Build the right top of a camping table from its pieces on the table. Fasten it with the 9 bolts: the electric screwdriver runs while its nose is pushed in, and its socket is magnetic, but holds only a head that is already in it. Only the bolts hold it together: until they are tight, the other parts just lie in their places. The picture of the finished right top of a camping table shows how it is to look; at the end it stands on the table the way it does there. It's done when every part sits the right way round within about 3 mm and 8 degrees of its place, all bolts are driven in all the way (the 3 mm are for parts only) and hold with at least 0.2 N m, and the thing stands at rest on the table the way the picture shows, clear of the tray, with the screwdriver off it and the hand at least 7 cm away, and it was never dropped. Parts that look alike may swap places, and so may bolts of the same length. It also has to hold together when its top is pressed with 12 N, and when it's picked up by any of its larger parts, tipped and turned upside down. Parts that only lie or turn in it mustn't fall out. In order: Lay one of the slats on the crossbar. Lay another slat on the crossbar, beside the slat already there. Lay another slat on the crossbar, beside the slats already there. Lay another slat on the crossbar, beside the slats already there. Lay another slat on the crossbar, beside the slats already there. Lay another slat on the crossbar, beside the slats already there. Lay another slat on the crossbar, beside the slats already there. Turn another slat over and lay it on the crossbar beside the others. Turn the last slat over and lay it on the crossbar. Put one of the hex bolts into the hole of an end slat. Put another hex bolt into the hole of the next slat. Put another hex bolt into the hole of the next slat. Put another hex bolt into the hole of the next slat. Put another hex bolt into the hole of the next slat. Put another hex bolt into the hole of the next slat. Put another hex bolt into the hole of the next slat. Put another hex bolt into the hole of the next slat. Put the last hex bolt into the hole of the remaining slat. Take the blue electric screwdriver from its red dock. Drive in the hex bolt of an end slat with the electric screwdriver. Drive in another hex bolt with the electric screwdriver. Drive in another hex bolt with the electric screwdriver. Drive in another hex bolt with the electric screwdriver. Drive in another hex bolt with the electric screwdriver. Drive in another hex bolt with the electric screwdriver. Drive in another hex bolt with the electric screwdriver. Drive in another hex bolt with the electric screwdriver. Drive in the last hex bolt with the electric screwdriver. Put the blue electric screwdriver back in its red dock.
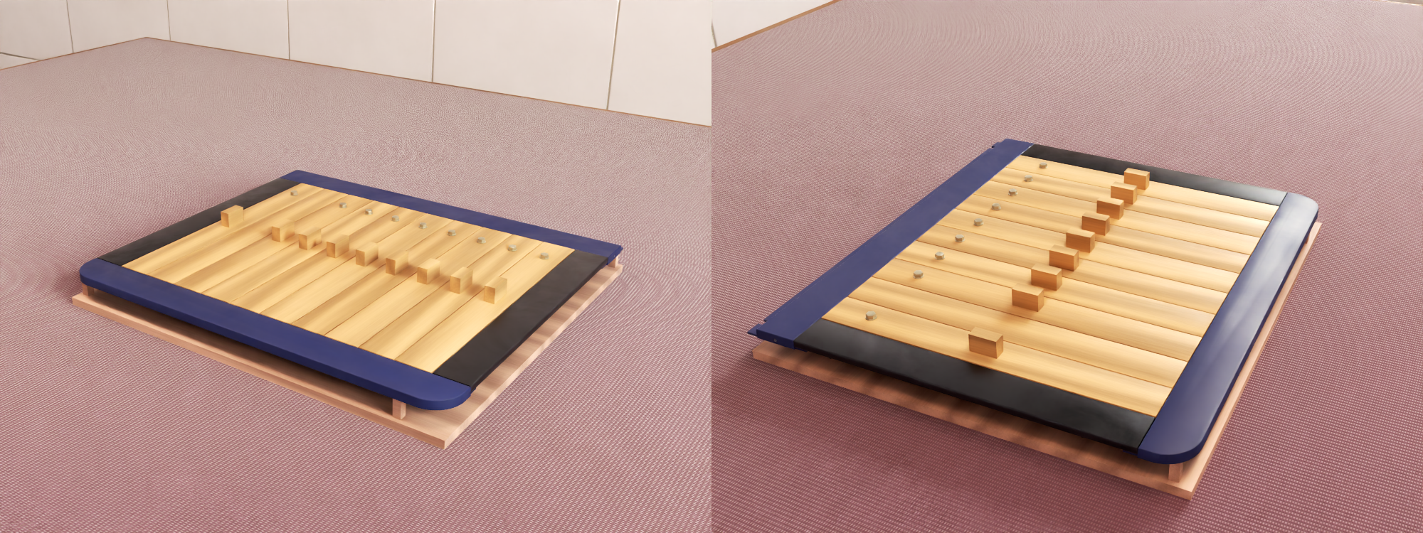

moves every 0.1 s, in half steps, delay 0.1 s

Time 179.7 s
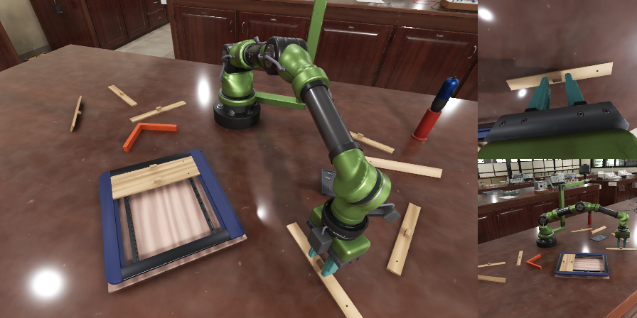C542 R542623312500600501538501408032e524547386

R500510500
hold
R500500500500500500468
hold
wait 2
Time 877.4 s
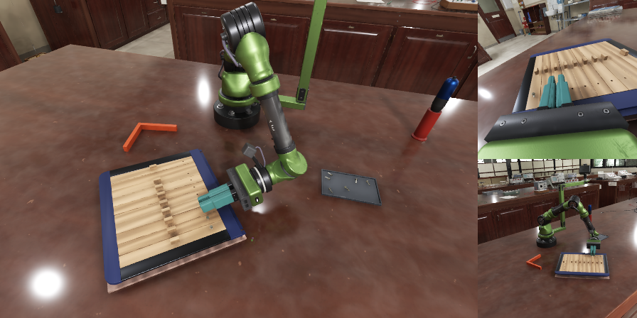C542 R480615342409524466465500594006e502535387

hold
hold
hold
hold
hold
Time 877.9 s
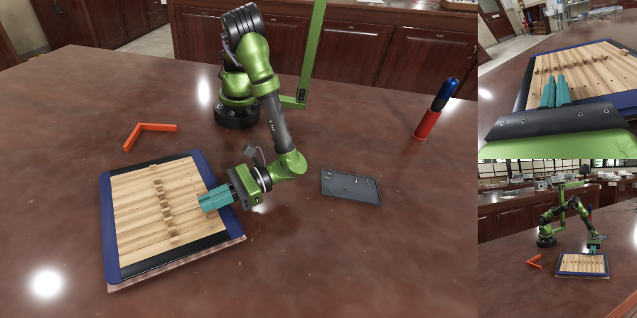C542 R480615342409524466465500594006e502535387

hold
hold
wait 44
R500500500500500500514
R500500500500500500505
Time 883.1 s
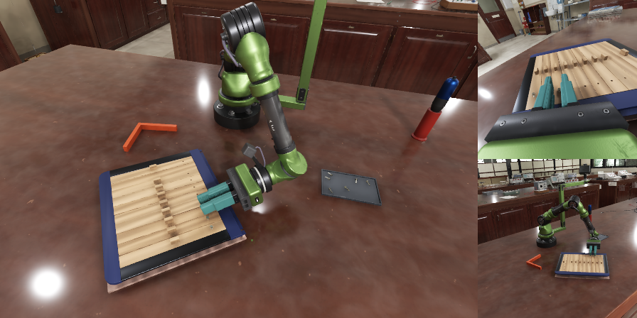C542 R480615342409524466465500594011e502535387

R500484500
R500468500
R507452505501502496500e490464522
R525440518504512489500
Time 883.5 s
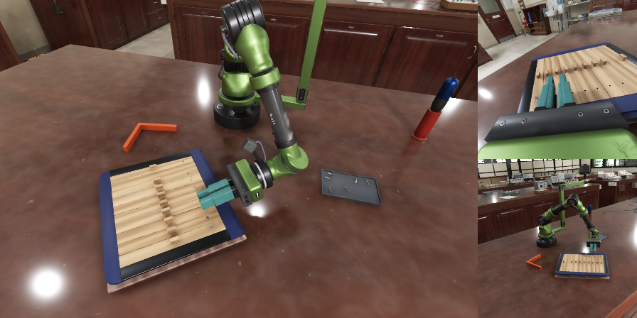C542 R480610342409524466465500594011e502532389

R547440534506522479500
R574458548507532469500
R589480560507540462500
R599496562505542457500e500494504
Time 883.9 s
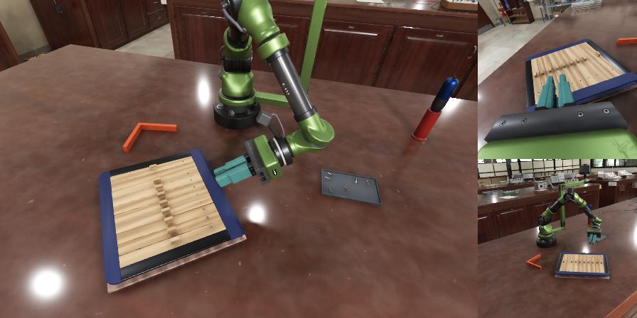C542 R492600350411542484482500598011e501522396

R601506561501544456500
R603512557498546454500
R609510551496546454500
R616510538491546454500e483522481
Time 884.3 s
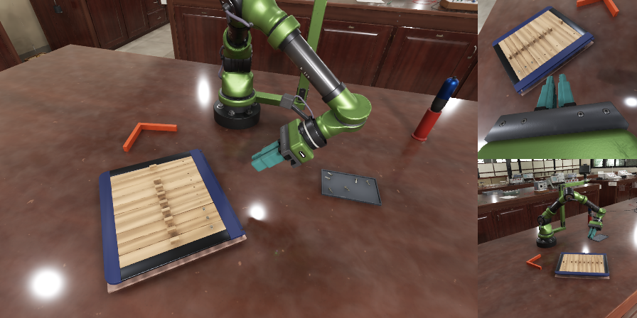C542 R513601362428568510514501599011e501522397

R620510527487546455500
R622506517484546456500
R626504506481546459500e492532476
R624508494478546460500
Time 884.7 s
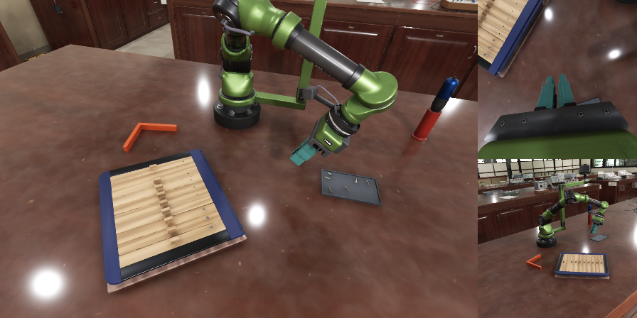C542 R539601368458589520545501589011e499526393

R620512487474546461500
R617518483471544464500e506534479
R613528482471542468500
R593548485475534476500
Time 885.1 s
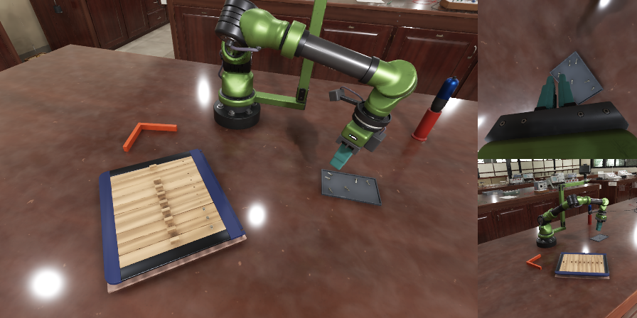C542 R564604365488599510571501571011e499533388

R566560488481526482500
R534558495489514490500e507538481
R509546499
R500526500
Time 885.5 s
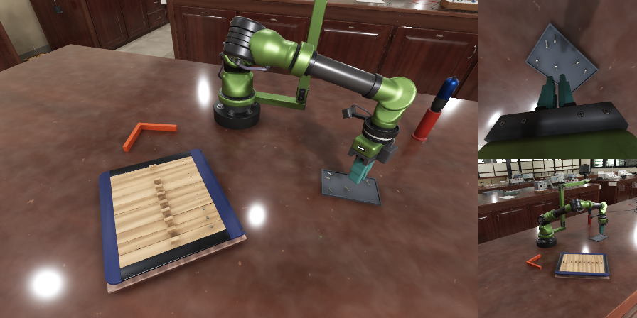C542 R575615364499600500581500559011e503540385

hold
hold
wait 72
R496506505
R491514514
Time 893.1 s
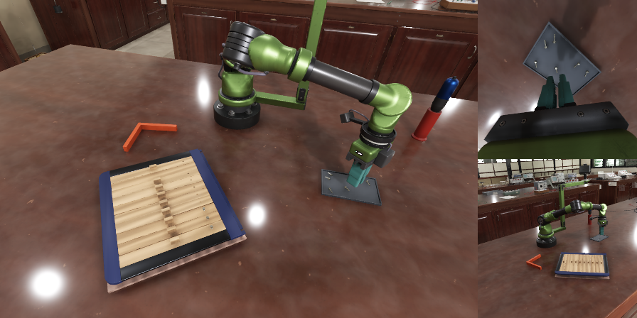C542 R575617363500600500581500559011e503542384

R484522520
R482524521
R485526518
R491526512
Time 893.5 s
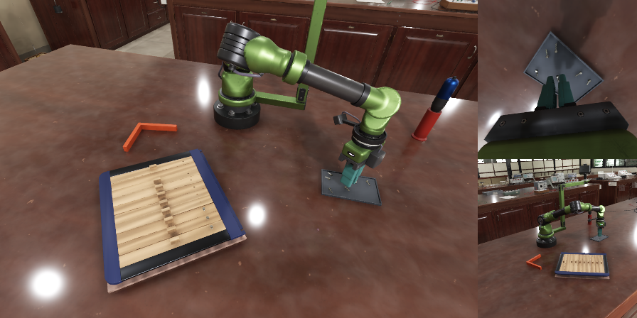C542 R572621367500600500581500559011e500542383

R498522506
R501514503
R502508501
R500504500
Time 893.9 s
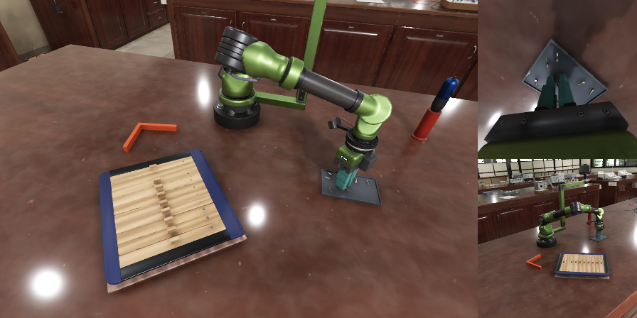C542 R571625369500600500581500559011e499544383

hold
R498500499500500500489
hold
R500500500
